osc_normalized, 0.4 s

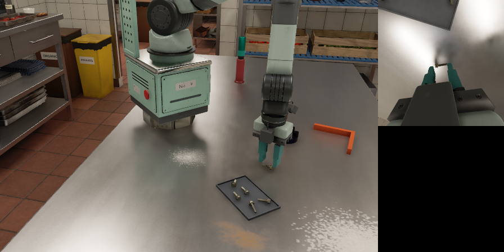R 85 -442 789, 4 1 -100, -36 93 0, 33. Camera -540 -1012 1318, 47 76 -46, 85 -53 0

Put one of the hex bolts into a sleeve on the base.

[-0.009, -0.008, 0.008, 0.069, -0.137, 0.401, 0.56]
